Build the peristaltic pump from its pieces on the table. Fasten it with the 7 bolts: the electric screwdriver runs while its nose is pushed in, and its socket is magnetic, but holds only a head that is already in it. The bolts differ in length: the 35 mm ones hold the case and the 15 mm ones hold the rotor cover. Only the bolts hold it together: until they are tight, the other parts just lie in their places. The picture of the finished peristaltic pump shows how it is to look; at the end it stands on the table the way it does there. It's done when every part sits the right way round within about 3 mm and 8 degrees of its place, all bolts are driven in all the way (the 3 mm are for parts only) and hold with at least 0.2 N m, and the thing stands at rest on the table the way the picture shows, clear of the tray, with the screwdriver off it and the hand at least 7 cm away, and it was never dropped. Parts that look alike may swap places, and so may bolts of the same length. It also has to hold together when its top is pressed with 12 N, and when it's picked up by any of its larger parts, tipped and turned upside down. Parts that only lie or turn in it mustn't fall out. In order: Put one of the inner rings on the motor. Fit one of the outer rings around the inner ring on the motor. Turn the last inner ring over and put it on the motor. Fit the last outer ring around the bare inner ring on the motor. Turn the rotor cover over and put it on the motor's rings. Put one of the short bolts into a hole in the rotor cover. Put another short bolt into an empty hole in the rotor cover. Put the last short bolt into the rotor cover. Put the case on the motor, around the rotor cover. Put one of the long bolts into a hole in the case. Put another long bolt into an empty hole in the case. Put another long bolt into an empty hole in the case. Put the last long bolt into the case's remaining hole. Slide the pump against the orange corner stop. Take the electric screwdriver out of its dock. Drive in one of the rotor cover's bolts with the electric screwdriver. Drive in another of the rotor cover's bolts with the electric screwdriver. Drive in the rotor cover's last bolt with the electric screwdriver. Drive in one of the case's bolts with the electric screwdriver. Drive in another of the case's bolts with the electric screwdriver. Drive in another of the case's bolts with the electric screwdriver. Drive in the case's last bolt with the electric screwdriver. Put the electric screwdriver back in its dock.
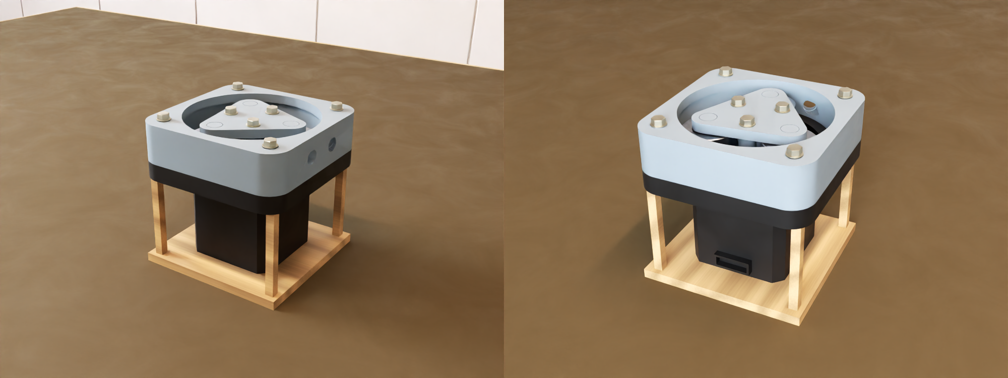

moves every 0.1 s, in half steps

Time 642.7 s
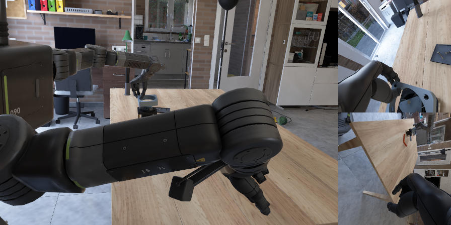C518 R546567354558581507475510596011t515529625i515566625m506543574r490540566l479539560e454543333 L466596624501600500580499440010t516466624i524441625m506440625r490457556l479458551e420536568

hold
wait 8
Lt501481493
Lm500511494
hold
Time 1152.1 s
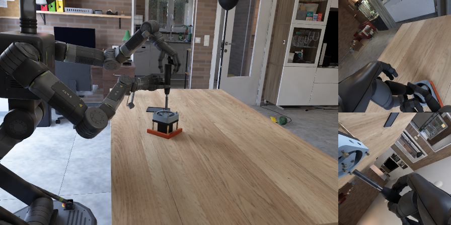C518 R504570587600495496504510599021t516530624i523565625m507566625r490543556l478542551e435589493 L504552587500600498404501529048t515485624i524422626m506422625r490459565l479460558e426548629

L499500512484498501500r500501502
Ri498486495 L498500510484500501500l500501501
L497502508489500502500
Rm498487495
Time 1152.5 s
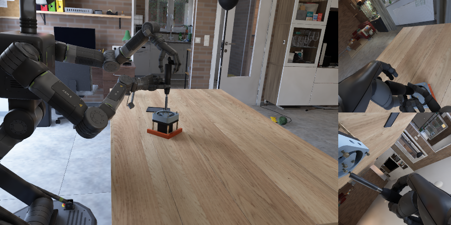C518 R504570587600495496504510599021t514530624i523564625m507567625r490543556l478542551e435589492 L504552589499599488404503528048t515485624i524422626m506422625r490460566l478461559e425550630

hold
Lt500499500i500502500m500501500
Rt505524491 Lt500495500i500506500m500505500
Lm500505500r500499500
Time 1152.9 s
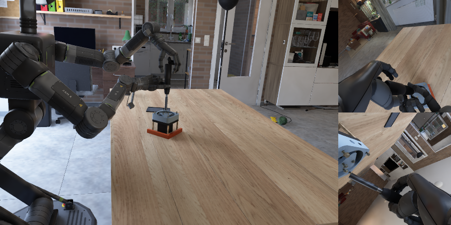C518 R504570587600495496504511599021t513530624i523564625m506567625r490543556l478542551e435588492 L504552589499599488404503528045t515483624i524424626m506424625r490460566l478461559e425550630

Lt500495500i500506500m500505500
Lt500496500i500506500m500505500r500500501
Lt500496500i500506500m500505500
Lt500496500i500506500m500505500
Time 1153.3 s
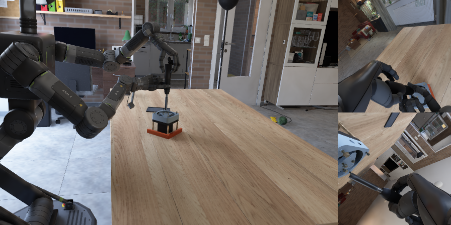C518 R504570587600495496504511599021t514530623i523564625m506567625r490543556l478542551e435588492 L504552589499599488404503528032t515479624i524432626m506431625r490460565l478461559e425550630

Lt500501500i500506500m500505500r500500501
Rt506524492 Li500506500m500505500
Li500506500m500500499
Rt506524491 Li500506500
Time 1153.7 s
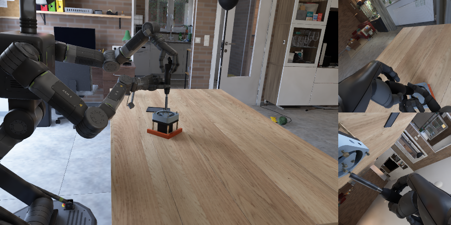C518 R504570587600495496504511599021t514530624i523564625m506567625r490543556l478542551e435588493 L504552589499599488404503528028t515480625i524439626m506434626r490460565l478461559e425550630

Li500506500
Lt500491498i499504498m500504499
Lt501480496i498508497m499509498r500500498l501499498
Lt502471491i497512494m499513495r500500497
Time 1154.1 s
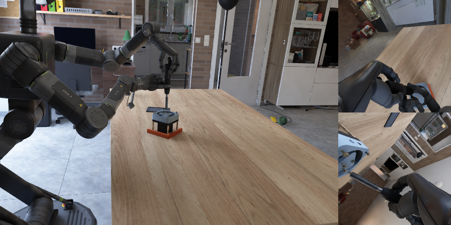C518 R504570587600495496504511599020t515531623i523565625m506567625r490543556l478542551e435588493 L504552589499599488404503528025t516479624i524442626m506435625r490460565l478461559e425550630

Ri498485495 Lt502470491i497513494r500500497l501499497
Lt502470491i497514494m500513495r500500497
Lt502471491m500514495r500500497l500500498
Lr500500497l500500498
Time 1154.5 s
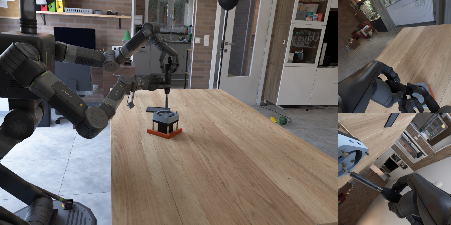C518 R504570587600495496504511599020t515531623i524565625m506567625r490543556l478542551e435588493 L504552589499599488404502529023t516477624i524442625m506435625r490459561l479460556e425550630

Rm499486494 Ll500500498
Lr500499497l500499498
Ll500499498
Ll500499498
Lr500499498l500499498
hold
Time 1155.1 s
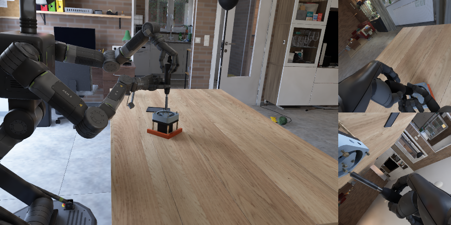C518 R504570587600495496504511599020t515531623i524565625m506567625r490543556l478542551e435588493 L504552589499599488404502528023t516477624i525442625m506434625r490458556l478459552e425550630

Lr499499499
Lr499499500
Rt505523492
Lm499515494
Lt501472491
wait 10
Rt506523492
hold
hold
hold
hold
hold
hold
hold
Lt501472491
hold
hold
hold
Lm500515493
hold
hold
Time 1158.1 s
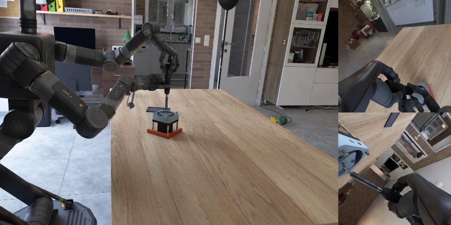C518 R504570587600495496504511599020t515530623i524565625m506567625r490543556l478542551e435588493 L504552589499599488404502528023t515477624i524442625m506435625r490457556l478458551e425550630

Li497513495m500515494
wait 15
Ri497484495
hold
hold
hold
hold
hold
hold
hold
hold
Rt505523492
hold
Lm498516493
hold
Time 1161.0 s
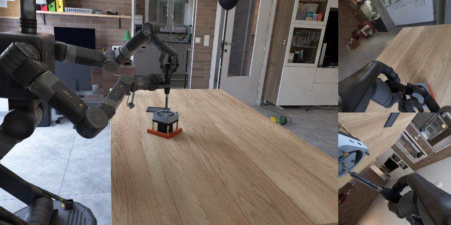C518 R504570587600495496504511599020t515531623i523565625m506567625r490543556l478542551e435588493 L504552589499599488404502528023t515477624i525443625m507435625r490457556l478458551e425550630

hold
Lm500516493
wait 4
L498500499
R496494495503500499500 L497498498
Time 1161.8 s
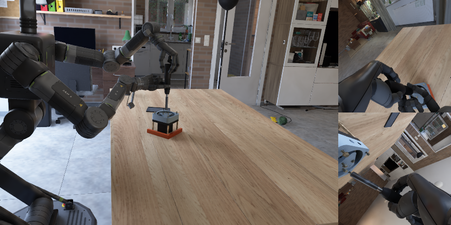C518 R504570587600495496504511599020t515530623i523565625m506567625r490543556l478542551e435588493 L504552589499599488404502528023t515477624i525443625m507435625r490457556l478458551e425550630

R496494492506500499500 L496498492504498501500
R494494488510500500500 L495498487507498500500
R492494487512500501500 L494498481512500501500t502471491
R491494484514500500500m500485493 L492500477514500500500
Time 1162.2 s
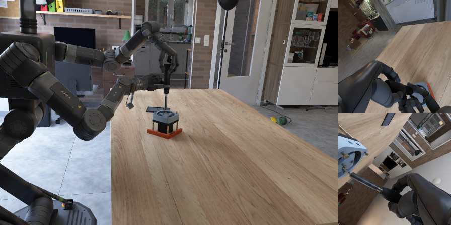C518 R503570585600495496504506600021t514530623i523565625m506567625r490543556l478542551e434590491 L503552587499600492404501528023t515477624i525443625m507435625r490457556l478458551e426549629

R491494484514500500500 L491498474514500500500
R491494482514500500500m499485494 L492498473514500500500
R491492482514500500500m499486494 L493498475514500500500
R491496484514500500500 L493500478512500501500i497512496e506482492
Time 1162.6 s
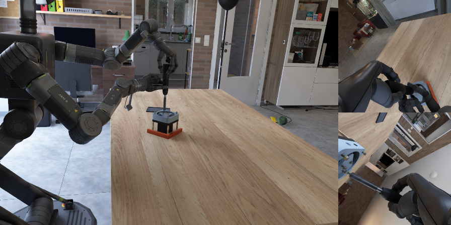C518 R502569582600496496504497600020t515530624i523564625m507567625r490543556l478542551e430593489 L502551582499600502404498528023t516477624i525443625m507435625r490457556l478458551e427546625

R492494490513500499500 L493498483509500501500
R493496493 L494498488507500500500e502482501
R496496495504500501500 L496500492
Rm498486494 L498500499503498499500
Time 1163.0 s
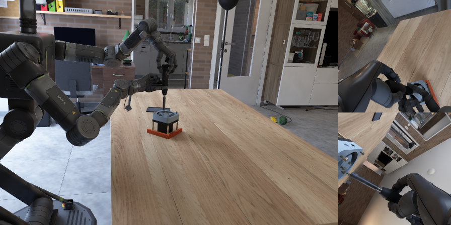C518 R501569580600496495504491599020t515530624i523564625m507566624r490543556l478542551e428595488 L501551579498600507404497528023t516477624i525443626m507435625r490457556l478458551e428543625

R498496499503500499500
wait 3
Lt501478494i497509496m499512495
Lt500492499i499503499m500504499
Lt500501500i500499500m500499500
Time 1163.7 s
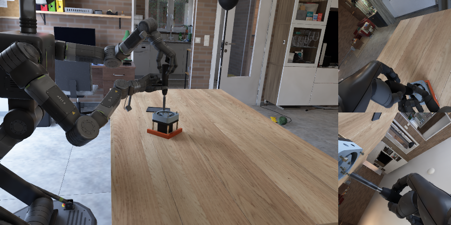C518 R501569580600496495504490599020t515530624i523564625m506567624r490543556l478542551e428596488 L501551579498600507404496528024t516477624i524442625m506435625r490457556l478458551e428543625

Lt500501500m500499500
Lt500501500i500498500m500498500
Lt500502500i500498500m500498500
Lt500504500i500493500m500494500r500501501l500501501
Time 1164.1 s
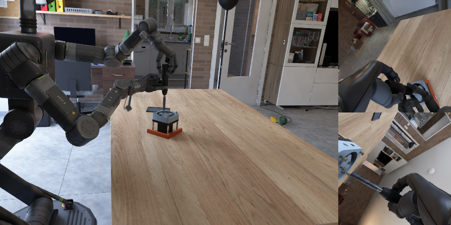C518 R501569580600496495504490599020t515530624i523564625m506566624r490543556l478542551e428596488 L501551579498600507404496528029t516480625i525440626m507432625r490457556l478458551e428543625

Lt499509499i501482499m500489500r500501504l500500503
L497498501t499510499i499477498m500489500l500501503
R496498499t501524492i499484494m500489495 Lt499505500i498484499m500494500r500501507l501503504
Rm500491496 Lt500499500i498496500l501502504
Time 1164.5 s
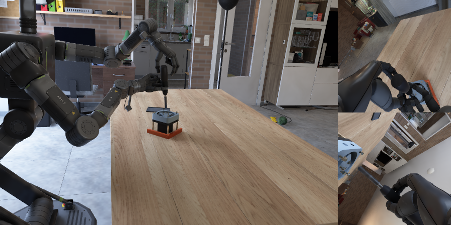C518 R501569580600496495504490599020t520529624i522565625m506563623r490543556l478542551e427596488 L501552579498600507404496528053t515489624i525420625m507421625r490459560l478459554e428543625

Rt497524491 Li499503501r500501505l501501503
Rt498525491i498485495 Lt500497500r500500502
Rm499491497 Ll500500502
Lr500500501
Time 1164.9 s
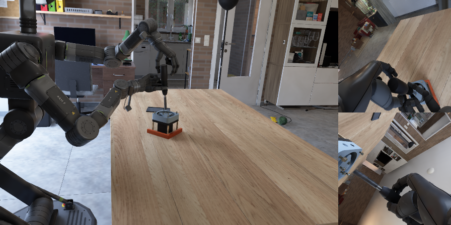C518 R501569580600496495504490599020t517529624i523564625m506564623r490543556l478542551e427596488 L501552579498600507404496528051t515486624i523420625m507421625r490460565l479461558e428543625

hold
Rt500524492m500490496
Rt499524492
hold
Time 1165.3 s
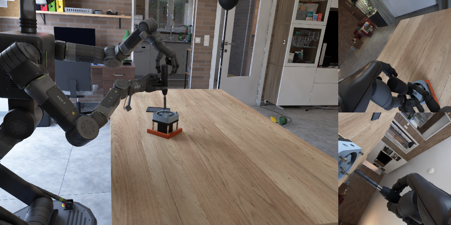C518 R501569580600496495504490599020t517529624i523564625m506564624r490543556l478542551e427596488 L501552579498600507404496528050t515486624i523420625m507421625r490460566l478461559e428543625

hold
hold
Rt500525491i499486495
hold
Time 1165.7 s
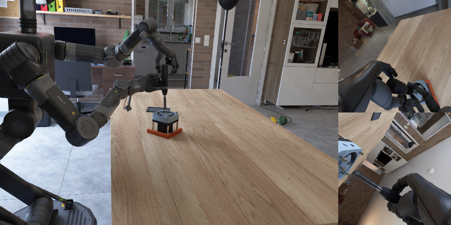C518 R501569580600496495504490599020t516529624i523564625m506564624r490543556l478542551e427596488 L501552579498600507404496528050t515486624i523420625m507421625r490460566l478461559e428543625

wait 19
Rm499490496
hold
hold
hold
hold
hold
hold
hold
hold
hold
hold
hold
hold
hold
hold
hold
hold
hold
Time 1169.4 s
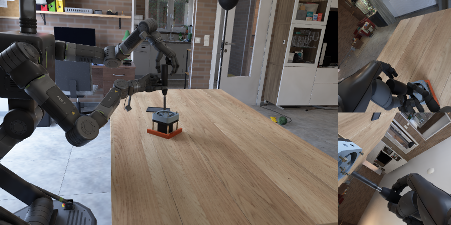C518 R501569580600496495504490599020t515529624i524564625m506565624r490543556l478542551e427596488 L501552579498600507404496528050t515486624i523420625m507421625r490460566l478461559e428543625

L494498498501502498500
L492498497502502494500
L490500498501502491500
L488500499500502490500
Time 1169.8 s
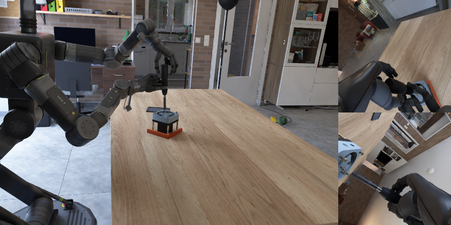C518 R501569580600496495504490599020t515529624i524564625m506565624r490543556l478542551e427596488 L500552579503600508404500529050t515486624i523420625m507421625r490460566l478461559e427545626

Rm500490497 L490502498501502491500
L492500497500500493500
hold
hold
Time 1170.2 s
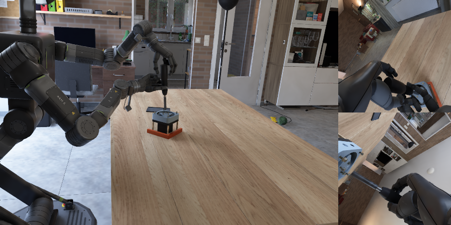C518 R501569580600496495504490599020t515529624i524564625m507565624r490543556l478542551e427596488 L499552579507599508404504529050t515486624i523420625m507421625r490460566l478461559e426547628

hold
Lt500496500i500504500m500504500
Lt500495500i500505500
Li500505500m500505500
L497498501t500496500i500505500m500504500
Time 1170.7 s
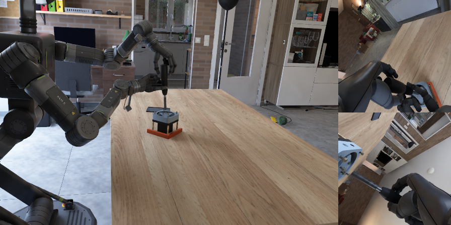C518 R501569580600496495504490599020t515529624i524564625m507565624r490543556l478542551e427596488 L499552579507599508404504529041t515481624i523426625m507425625r490460566l478461559e426547628

Lt500497500i500505500m500504500
Lt500497500i500505500m500504500
Lt500497500i500505500m500504500
Lt500497500i500505500m500504500
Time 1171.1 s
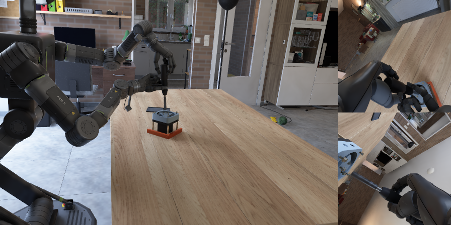C518 R501569580600496495504490599020t515529624i524564625m507565624r490543556l478542551e427596488 L499552579507599508404504529032t515478624i523432625m507430625r490460566l478461559e426547628

Lt500496500i500505500m500504500
Lt500501500i500503500m500504500
Lt500493499i500504499m500503499r500500499
Lt501482495i499508497m499507497r500500497l501499498
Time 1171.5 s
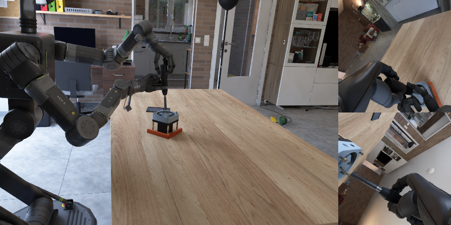C518 R501569580600496495504490599020t515529624i524564625m507565624r490543556l478542551e427596488 L499552579507599508404504529029t515478624i524435626m507433625r490460566l478461559e426547628

Lt502471491i498513495m499511495
Lr500500497l501499497
Lt502473491i498514496m500513495r500500497
Ll500500498
Lr500500497l500500498
Ll500500498
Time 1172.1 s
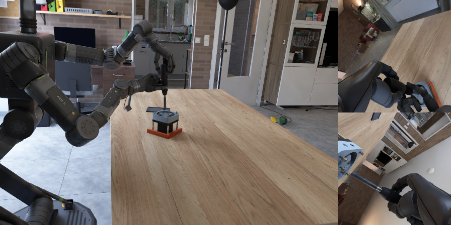C518 R501569580600496495504490599020t515529624i524564625m507565625r490543556l478542551e427596488 L499552579507599508404504529026t515475624i523435625m506433625r490460560l479460555e426547628

Rm499490496 Lr500499497l500499498
Lr500499497l500499498
Ll500499498
Lr500499498l500499498
hold
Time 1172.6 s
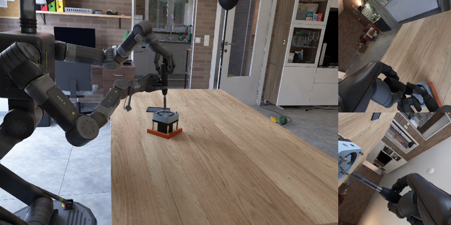C518 R501569580600496495504490599020t515529624i524564625m507565624r490543556l478542551e427596488 L499552579507599508404504529026t515475624i523435625m506433625r490459557l478459552e426547628

Lr500499499
Lr500499499
hold
hold
hold
hold
hold
hold
hold
hold
hold
hold
hold
hold
hold
hold
Lt503473491
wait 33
Lt503473492
hold
hold
hold
hold
hold
hold
hold
hold
hold
hold
hold
Ri498485494
hold
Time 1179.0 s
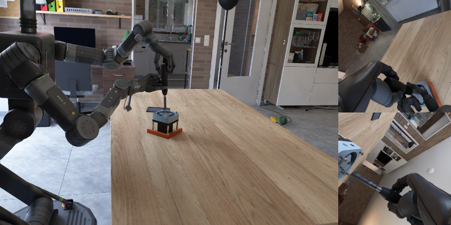C518 R501569580600496495504490599020t515529624i524564625m507565624r490543556l478542551e427596488 L499552579507599508404504529026t516475624i523435625m506433625r490457556l478458551e426547628

R497496501499500502500t501525491
R499498502498500503500 L499498502498500503500t502473491
R499498502495500504500 L502498504497500505500
R500500500493500507500m499491497 L504500505494500505500
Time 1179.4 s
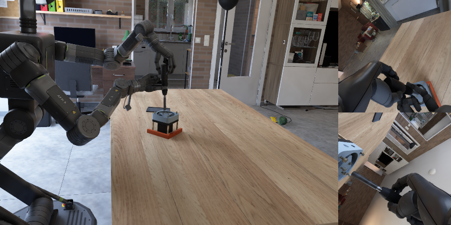C518 R501569581600498495505492600020t515529624i524564625m507565624r490543556l478542551e428595488 L500553579504600506404502529026t516475624i523435625m506433625r490457556l478458551e426547628

R500502500493500507500 L503502507493500507500
R499504502493500507500 L503504507494500505500
R497504501 L502504504495500504500
R498502499 L500502500
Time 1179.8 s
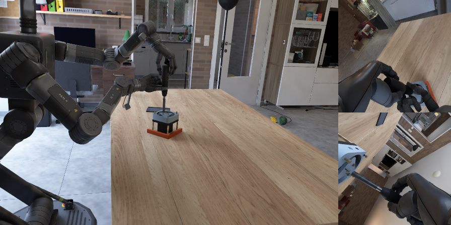C518 R501571581600502495505496600020t515529624i524564625m506565624r490543556l478542551e430593488 L501554580500600502404499529026t515475624i523435625m506433625r490457556l478458551e426547628

R498500499 L498500499
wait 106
Rt501527490i497484494m500490496 Lt502471490i498515495m499514495
R497500501499500502500t501528489i497483494m500489496 L498498499t502469489i498516495m499515494
L498500499
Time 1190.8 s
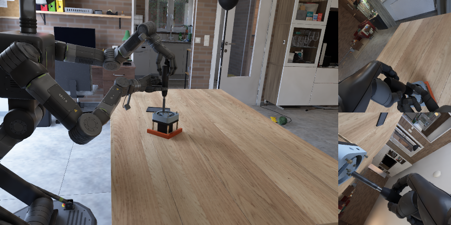C518 R501571581600502495505496600020t515530624i523564625m507565624r490543556l478542551e430593488 L501554580500600502404500529026t515475624i523435625m506433625r490457556l478458551e426547628

R497502501t502528489 L497502498t503469489
R497502498 L497504498
R497502498i498482493 L497504498
R497500498 L497502501
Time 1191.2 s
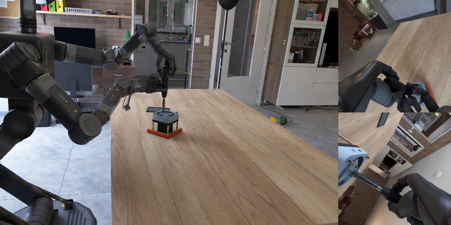C518 R501572581600503495505497600020t515530623i523564625m507565625r490543556l478542551e430593488 L501555580500600502404500529026t514475624i523435625m506433625r490457556l478458551e426548628

R497500501 L497502501
Lt504469489
hold
hold
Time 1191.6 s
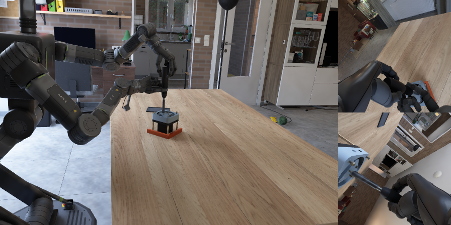C518 R501573581600503495505497600020t515530624i523564625m507565625r490543556l478542551e430594488 L501556580500600502404500529026t514475624i523435625m506433625r490457556l478458551e426548628

L498502499
hold
hold
R497498501 Lt505469489
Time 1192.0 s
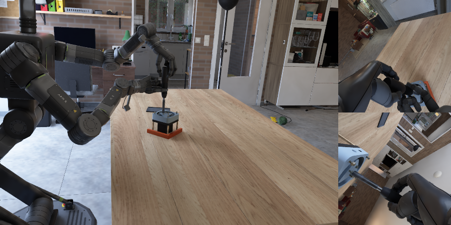C518 R501573581600503495505497600020t515530624i523564625m507565625r490543556l478542551e430594488 L501556580500600502404500529026t514475624i523435625m506433625r490457556l478458551e426548628

Rm499488495
hold
hold
R497500501
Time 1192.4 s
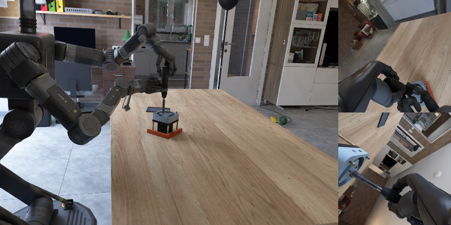C518 R501573581600503495505497600020t515530624i523564625m507565624r490543556l478542551e430594488 L501556580500600502404500529026t515475624i523435625m506433625r490457556l478458551e426548628

R497502501 L497504501
R497504501
hold
R498502499 L498504499
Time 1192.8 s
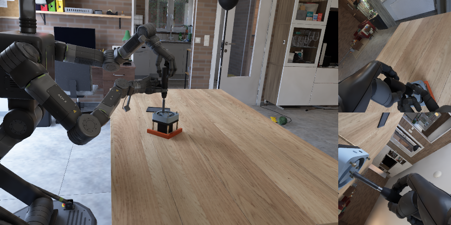C518 R501573581600502495505497600020t515530624i523564625m507565624r490543556l478542551e429594488 L500556581500600502404500529026t515475624i523435625m506433625r490457556l478458551e426549628

hold
R497500498
R496500499 L497502498
R497502501
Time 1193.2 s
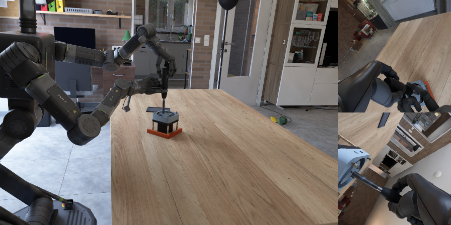C518 R501574581600503495505497600019t515530624i523564625m507565624r490543556l478542551e429594488 L500557580500600502404500529026t515475624i523435625m506433625r490457556l478458551e426549628

L498504499
R498502499
L498504499
R497502501 L498504499
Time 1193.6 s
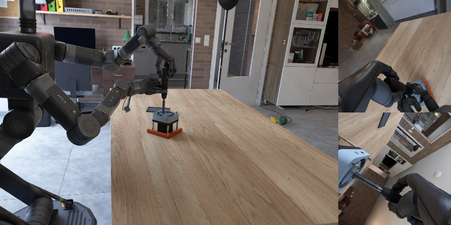C518 R501574581600503495505497600019t515530624i523564625m507565624r490543556l478542551e429594488 L500557580500600502404500529026t515475624i523435625m506433625r490457556l478458551e426549628

Li498516494
R497502501 L498504499
L498504499
L498504499
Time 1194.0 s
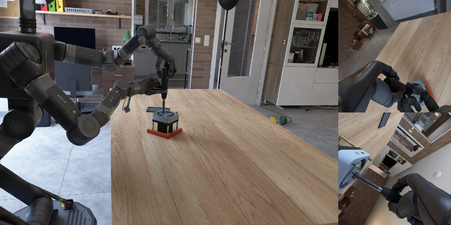C518 R501575581600502495505497600019t515530624i523564625m507565624r490543556l478542551e429595488 L500558580500600502404500529026t515475624i524436625m506433625r490457556l478458551e426550628

L498504499
R497502501 L498506499
Rt503528489
R497502501
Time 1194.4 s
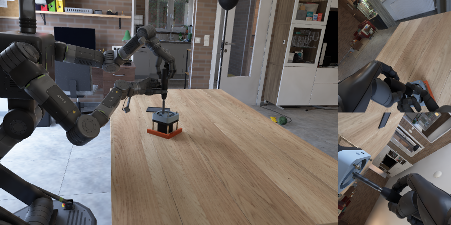C518 R501575581600503495505497600019t515530624i523564625m507565624r490543556l478542551e429595488 L500558580500600502404500529026t515475624i524436625m506433625r490457556l478458551e426550628

hold
hold
R497502501 L498504499
L498506499
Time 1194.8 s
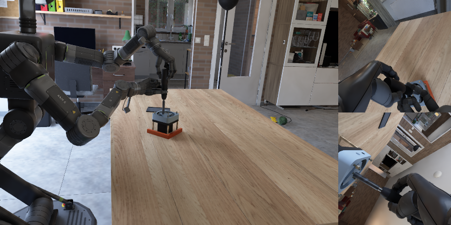C518 R501575581600502495505497600019t515530624i523564625m507565624r490543556l478542551e428595488 L500558580500600502404500529026t515475624i524436625m506433625r490457556l478458551e426550628

R497502501
hold
R498502499
hold
